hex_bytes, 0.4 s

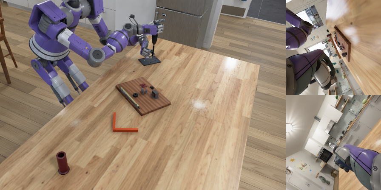R 167 610 1534, 70 -8 71, 71 -3 -70, 0, tips 66 95 80, 22 46 83, 5 43 80, -11 40 78. L 134 829 1483, 77 19 -61, 62 2 78, 0, tips 18 -39 106, 19 -51 108, 7 -45 62, -10 -43 56. Base. Camera 1717, 5 62 79, 100 -8 0

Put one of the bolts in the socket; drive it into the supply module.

800800800800800800FFF8008008008008008008008008008008008007FD80681B800800800FFF800800800800800800800800800800800800800800800
